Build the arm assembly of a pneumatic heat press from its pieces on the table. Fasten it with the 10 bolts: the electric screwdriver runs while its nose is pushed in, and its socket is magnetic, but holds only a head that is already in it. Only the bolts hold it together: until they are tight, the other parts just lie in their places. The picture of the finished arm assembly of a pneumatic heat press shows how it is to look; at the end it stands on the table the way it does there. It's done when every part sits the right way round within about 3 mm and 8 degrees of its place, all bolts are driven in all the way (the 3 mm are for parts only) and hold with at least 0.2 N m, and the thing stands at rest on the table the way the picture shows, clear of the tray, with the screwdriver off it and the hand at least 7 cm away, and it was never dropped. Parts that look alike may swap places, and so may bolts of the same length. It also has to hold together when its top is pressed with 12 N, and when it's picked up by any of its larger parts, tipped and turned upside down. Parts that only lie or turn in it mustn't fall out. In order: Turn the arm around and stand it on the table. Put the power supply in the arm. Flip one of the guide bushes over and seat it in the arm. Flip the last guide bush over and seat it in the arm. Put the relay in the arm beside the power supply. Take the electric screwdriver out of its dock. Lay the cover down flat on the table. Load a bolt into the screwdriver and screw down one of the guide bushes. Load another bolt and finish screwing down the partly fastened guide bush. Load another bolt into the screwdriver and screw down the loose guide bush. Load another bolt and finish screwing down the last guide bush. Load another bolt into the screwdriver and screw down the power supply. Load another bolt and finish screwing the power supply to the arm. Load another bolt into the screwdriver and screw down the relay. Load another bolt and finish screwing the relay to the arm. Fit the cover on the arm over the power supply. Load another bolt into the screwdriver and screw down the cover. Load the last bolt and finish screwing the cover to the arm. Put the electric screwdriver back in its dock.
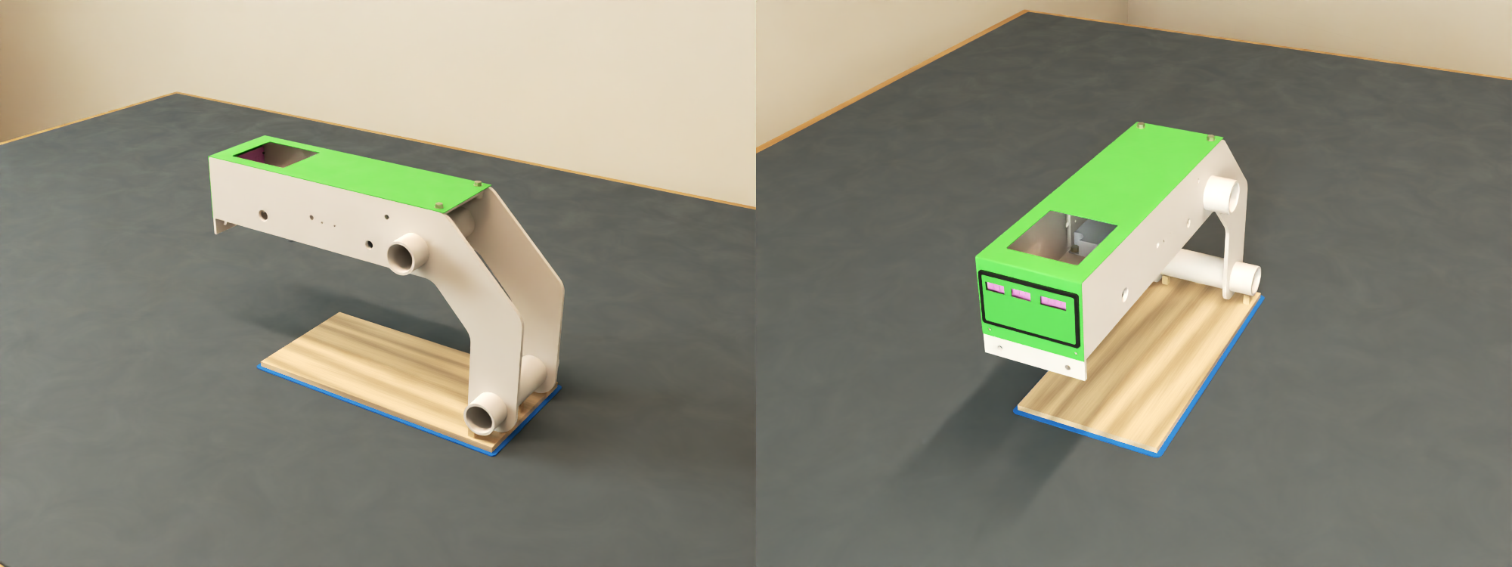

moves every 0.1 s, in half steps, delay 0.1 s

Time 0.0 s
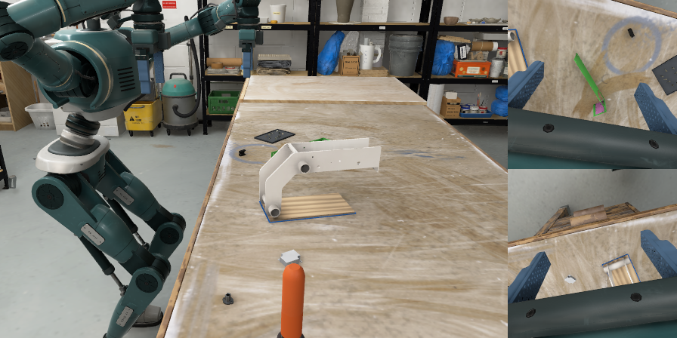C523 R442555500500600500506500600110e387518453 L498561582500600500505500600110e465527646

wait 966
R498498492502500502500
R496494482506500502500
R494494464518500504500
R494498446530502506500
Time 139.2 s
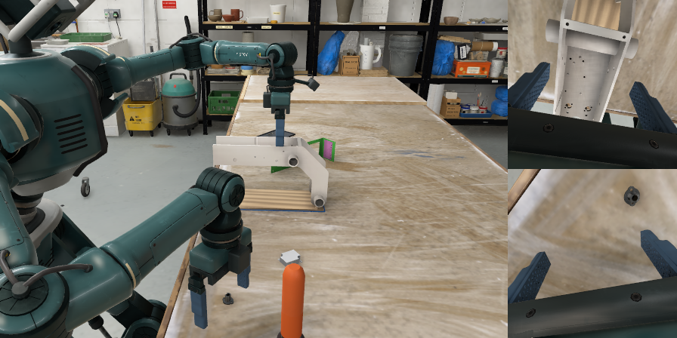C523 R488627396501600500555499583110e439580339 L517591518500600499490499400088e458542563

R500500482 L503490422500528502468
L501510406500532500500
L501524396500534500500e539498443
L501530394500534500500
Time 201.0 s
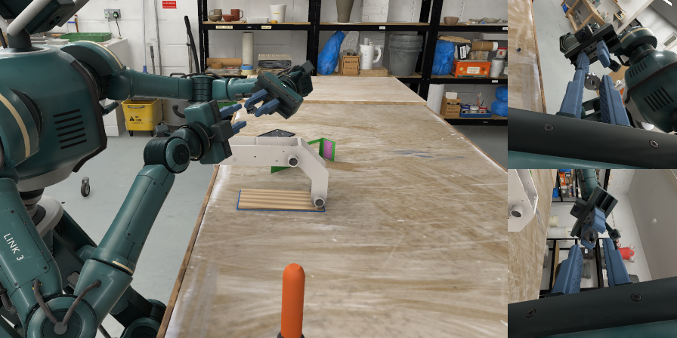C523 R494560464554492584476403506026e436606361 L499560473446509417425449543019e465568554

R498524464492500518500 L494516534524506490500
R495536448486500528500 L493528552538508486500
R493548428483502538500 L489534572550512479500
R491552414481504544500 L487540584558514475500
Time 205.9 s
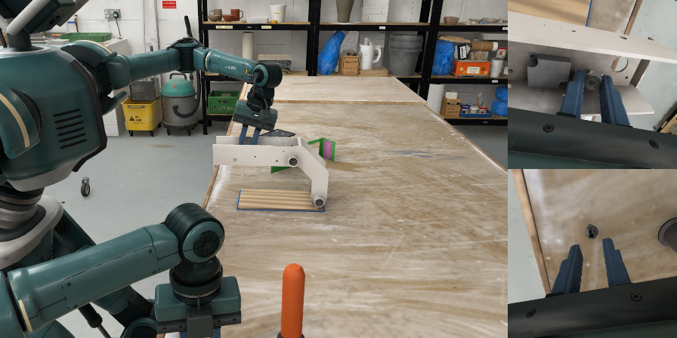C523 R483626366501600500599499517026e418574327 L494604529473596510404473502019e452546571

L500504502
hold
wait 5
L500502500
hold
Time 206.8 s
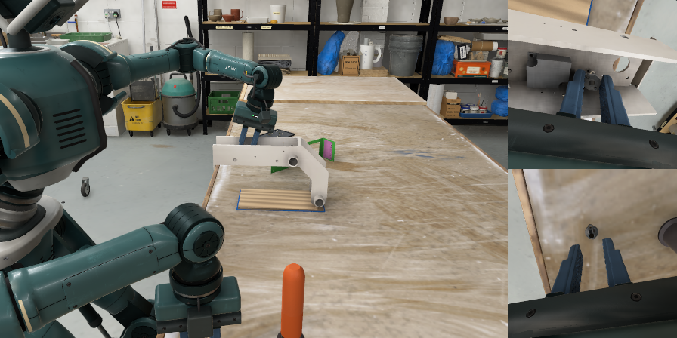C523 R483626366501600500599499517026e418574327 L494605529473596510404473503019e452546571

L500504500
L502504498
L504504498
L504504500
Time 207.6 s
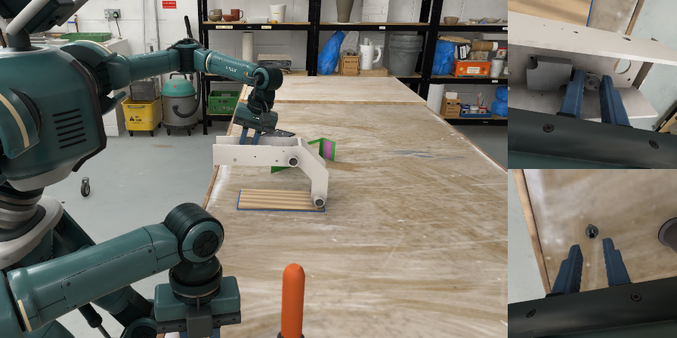C523 R482626366501600500599499517026e418574327 L494606529474596510404474503019e451547571

L502504500492500480500
L500504500494500480500
L500504500494500480500
L500502500494500482500
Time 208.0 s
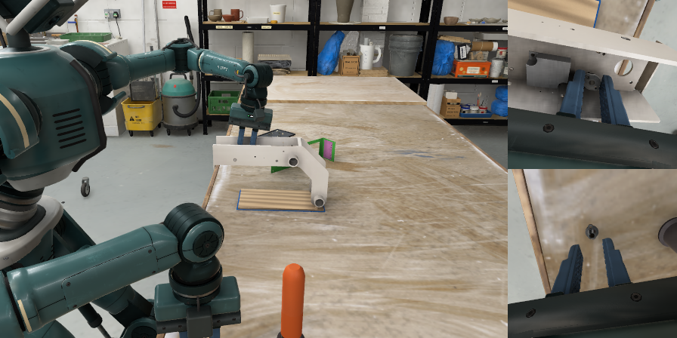C523 R482626366501600500599499517026e418574327 L494606529487599506401487504019e445547576

L500502500494500482500
L500502500494500484500
L500502500496500490500
L500504500
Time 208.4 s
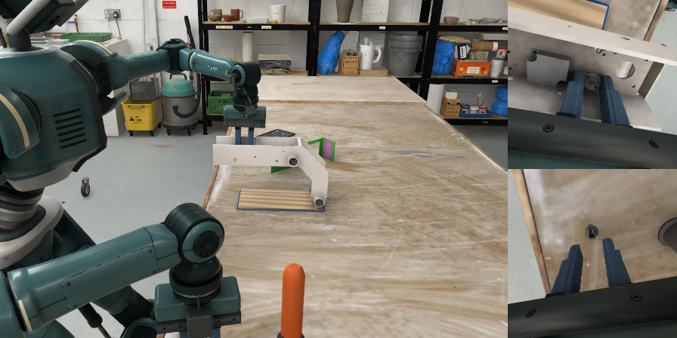C523 R482626366501600500599499517026e418574327 L494607529499600501400499504019e440548579

hold
L500504500
L500504500
L500504500
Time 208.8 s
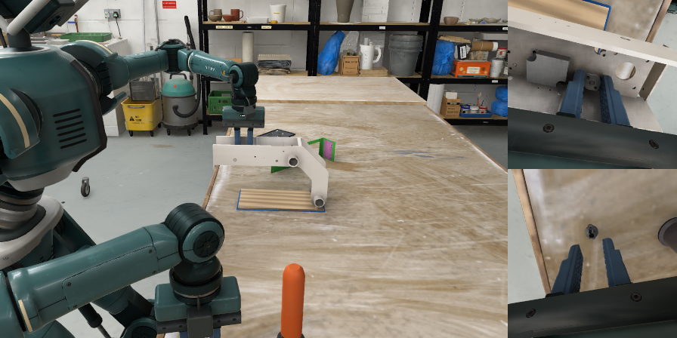C523 R483626366501600500599499517026e418574327 L494607529499600501400499504019e440548579

L500504500
L500504500
L500504500
L500504500
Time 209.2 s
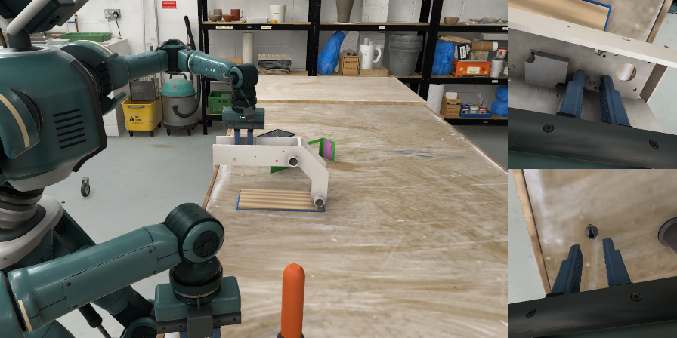C523 R483626366501600500599499517026e418574327 L494608529499600501400499504019e440549579

L500504500
L500504500
hold
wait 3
L500504500500500500515
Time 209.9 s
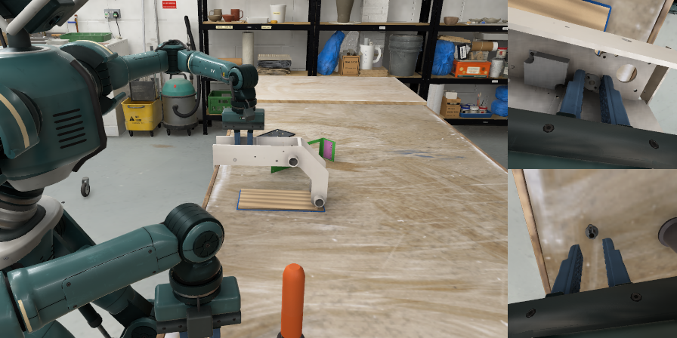C523 R482626366501600500599499517026e418574327 L494609529500600501400500504019e440549579

L500504500500500500507
hold
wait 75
R500502500 L498502500
R500506500 L498498500
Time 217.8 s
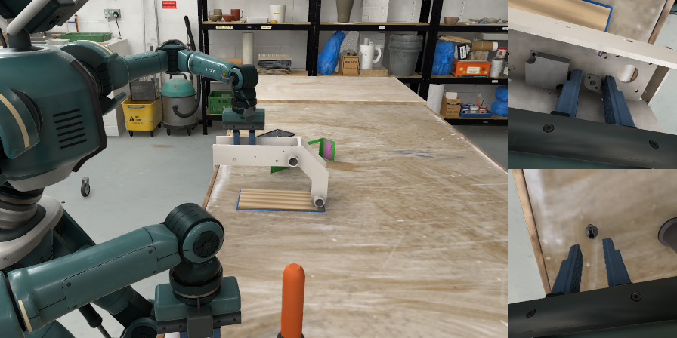C523 R483626366501600500599499517026e418574327 L494609529500600501400500504026e440549579

R498510500 L498492500
R498518500 L500478500
R498526500 L500466500
R500534500 L500458500
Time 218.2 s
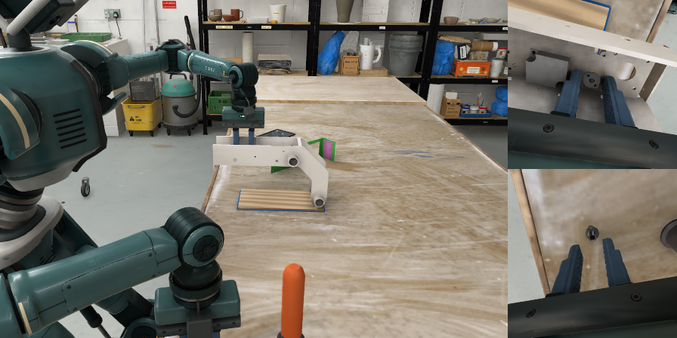C523 R482629366501600499599499517026e417575327 L494606529500600501400500504026e440548579

R502536498 L500454498
R502532498500502500500 L500456500
R500526500 L500462500
R500518502 L500472500
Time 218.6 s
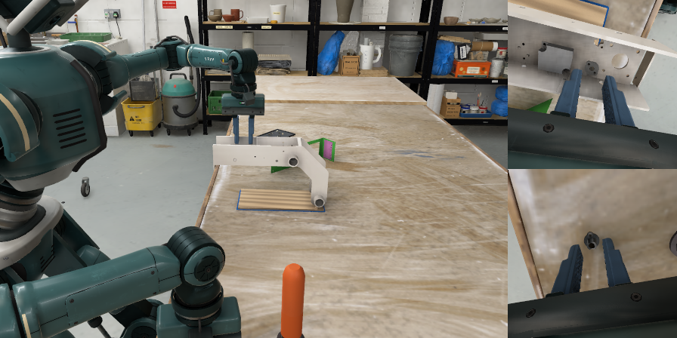C523 R482636366501600500599500516026e417577328 L494596529500600501400500504026e440546579

R500510500 L500484500
hold
L500498500
R500500500500500500474
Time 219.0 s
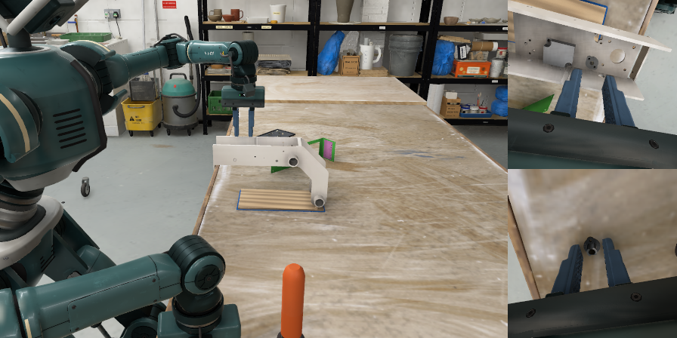C523 R482638366501600500599499516026e417578328 L494593529500600501400500504026e440545579

hold
hold
hold
hold
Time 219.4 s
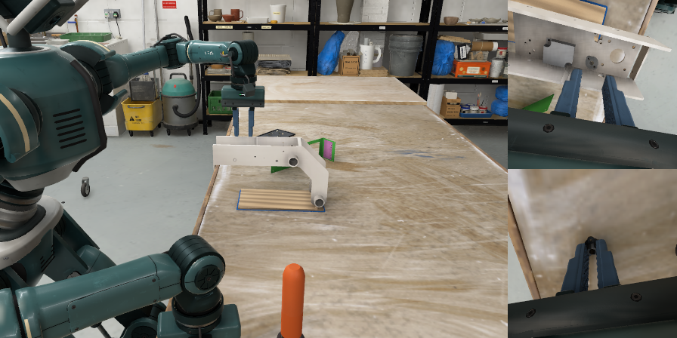C523 R482638366501600500599499516011e417578328 L494593529500600501400500504026e440545579

hold
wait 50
R500494500 L500496496498494500500
R500488500 L500492490494488502504
R500474504504500500500 L500484478486478502500
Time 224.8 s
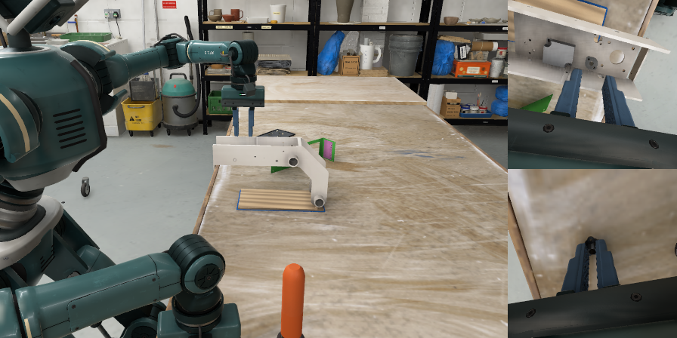C523 R482637366501600500599499516011e417577328 L494593528499600499400499500030e440545579

R500460510510500500500 L500480466480466504500
R502446526522498500500 L497476454474454506500
R505440546534498498500 L495476446470448510500
R507438570548500497500 L493476442468446514500e496496502
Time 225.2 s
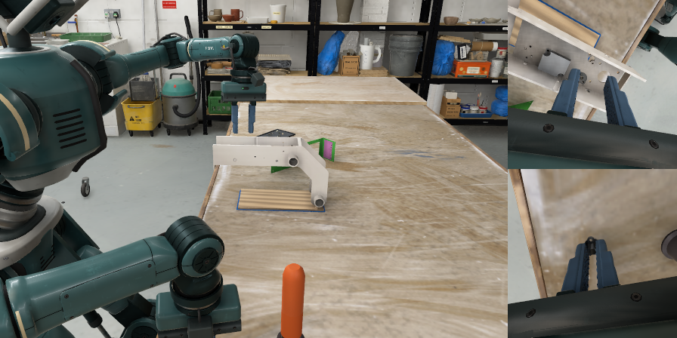C523 R483626371501599514599496517011e416574326 L493588519497598481405492470030e440545579

R505438590560500497500 L493476440468446516500
R505442602568498497500 L495478438468446520500
R505444608570498497500 L495484436466448522500
R510448614570498497500 L495484436466448526500
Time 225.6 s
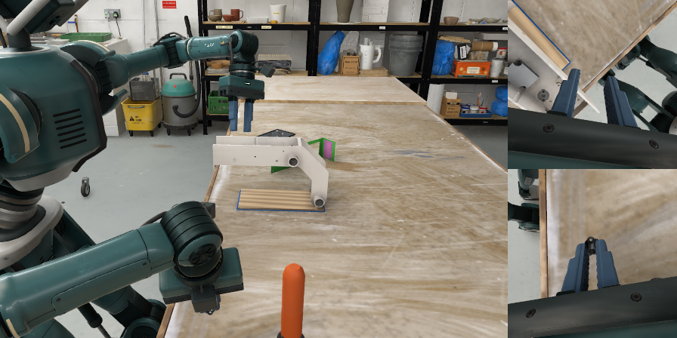C523 R484614392503582557598487514011e415576327 L491584505496590457426469441030e440545579

R510450614568500497500 L495484436468450530500
R509450612568500497500 L495488436468454532500
R509450608568500495500 L495492434468456534500
R507450604568500495500 L495494436469456538500
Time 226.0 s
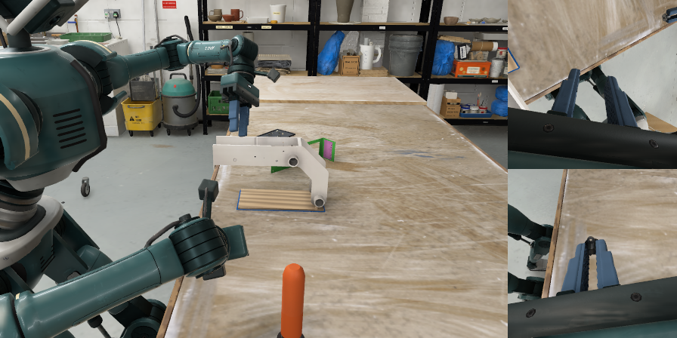C523 R486604413504551586598481507011e417584330 L490581492495579439455443431030e441546579

R505450602568500495500 L493494438469458540500e504506498
R507452600568500495500 L493496438469462542500
R509454598568500495500 L495498436469464544500
R511456590562502497500 L497502436469466548500
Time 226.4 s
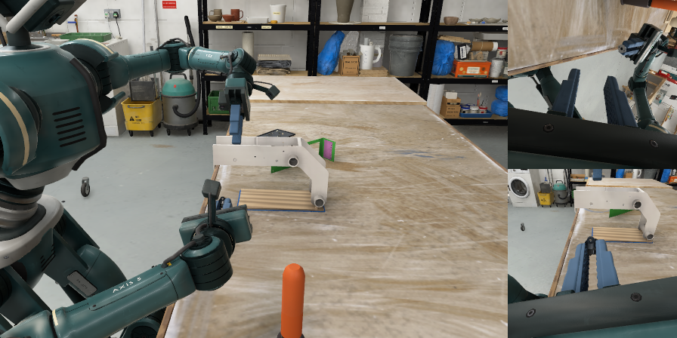C523 R487592437504497600597476495011e419605348 L489579477495559419502419441030e443549577

R507460576554502497500 L497504440471470548500
R503468556540500497500 L497504446473474546500
R500480536526500498500 L497506452475480540500
R500488518512500500500 L498506464480486530500
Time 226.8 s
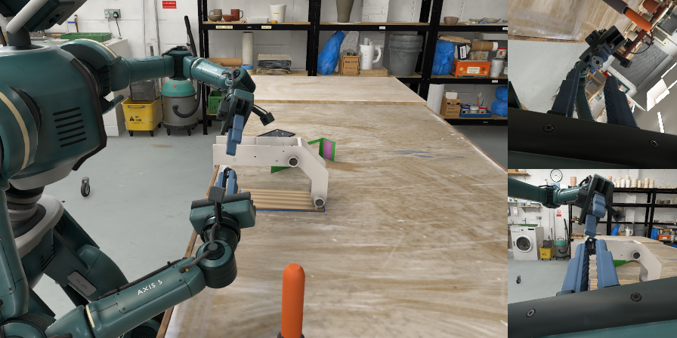C523 R489585449504467594596477487011e419616365 L489580465495539408540416462030e446554575

L500504478488490520500
R500500502500500500500 L500500490494494510500
hold
R500500500
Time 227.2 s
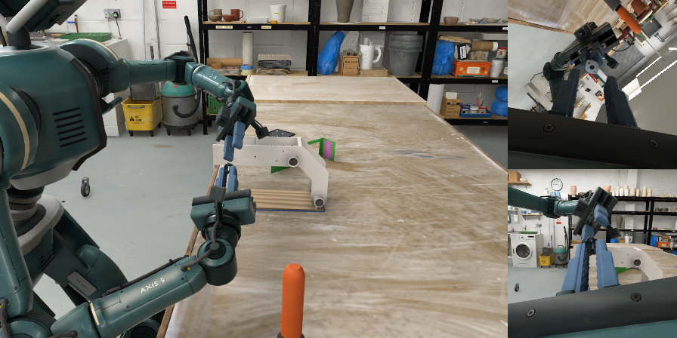C523 R489584450505465593596477487011e419617366 L489580462496533406550419469030e447556574

hold
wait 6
L500502496
L498502492
L498506484502502500500
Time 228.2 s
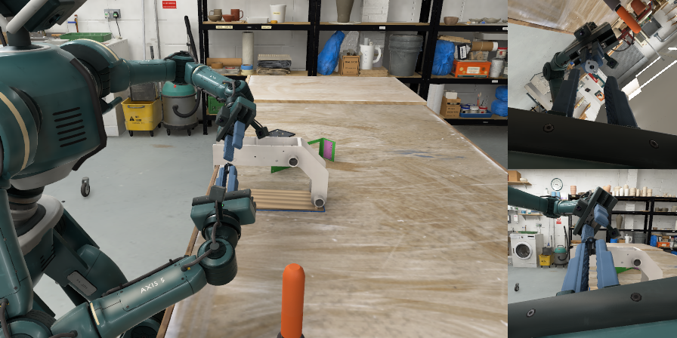C523 R489584450505465594596477487011e419617366 L489580461496533406549419469030e447556574

L498508478
L498510472502500500500
L498512470
L498512470
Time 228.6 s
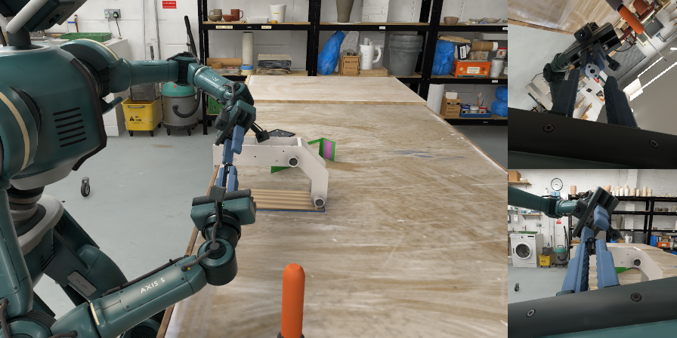C523 R489584450505465594596477487011e419617366 L488582457495534406549419468030e450556572

L498512474
L498508480
L500506484500500500470e512492490
Re502504498 L500504490
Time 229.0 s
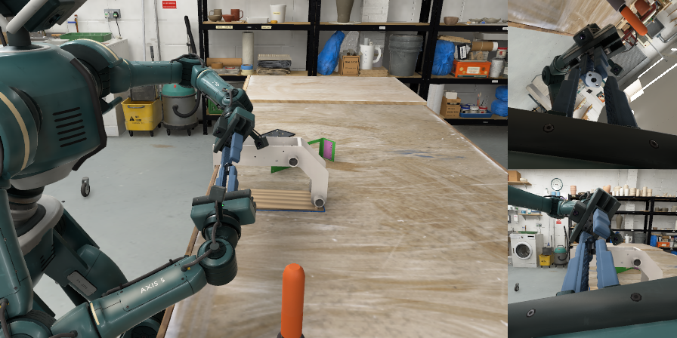C523 R489584450505465594596477487011e419617366 L488584451495535406549419467030e455556568

L500502494
hold
hold
L498502500502500500500
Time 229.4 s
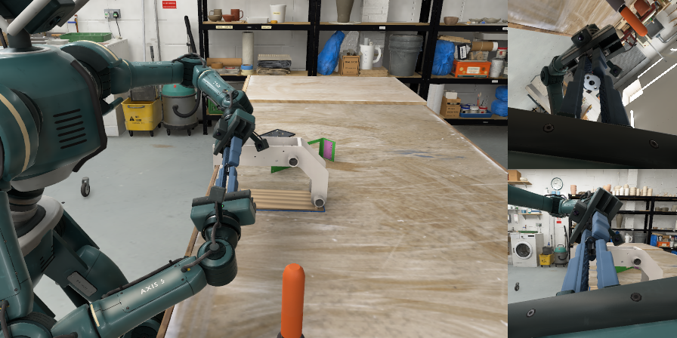C523 R489584450505465594596477487011e420617365 L488584450495534406549419468019e455556568

hold
hold
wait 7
R500498502502500500515
hold
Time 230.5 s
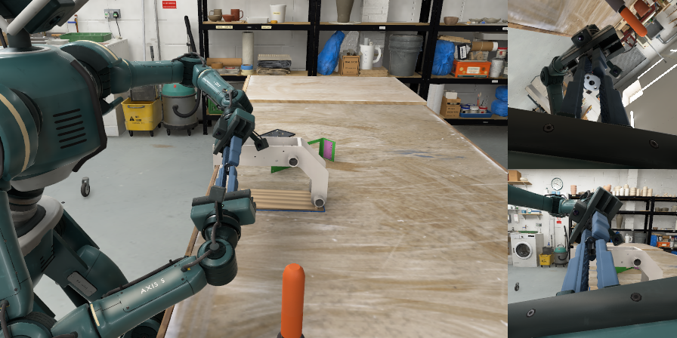C523 R489584450505465594596477487011e420618366 L488584450496535406549419468019e455556568

R500500500
hold
R500502500
hold
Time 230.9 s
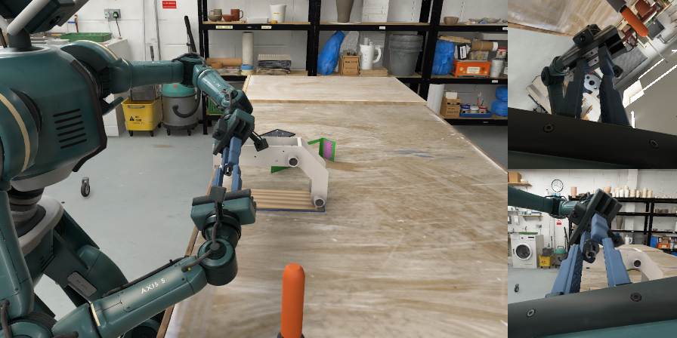C523 R489584450505464593596477487026e420618366 L488584450495535407549419467019e455556568

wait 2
R500502498
R498504490
R498506482
R498510474
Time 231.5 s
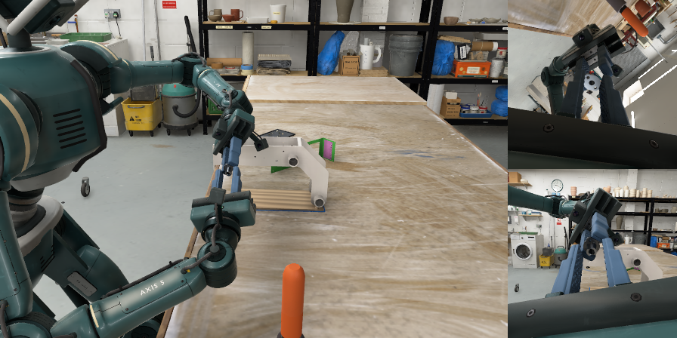C523 R488585448504464593596477487026e419618365 L488584450495535407549419467019e455556568

R502512468
R502510472
R500508480
R498506488
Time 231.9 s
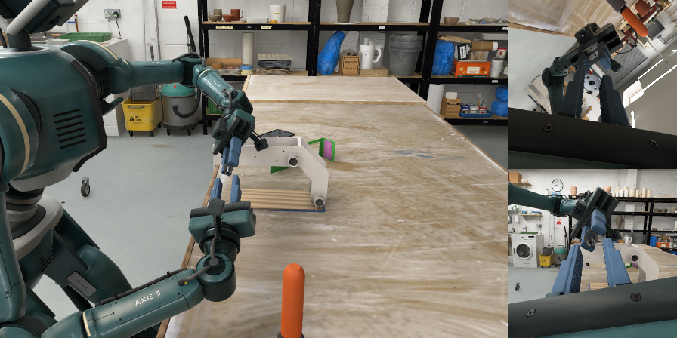C523 R488587443504464593596477487026e417617363 L488584450495535407549419467019e455556568

hold
hold
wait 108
R502500498498500502500 L500500502
R504498492494498506500 L502500514506496504500
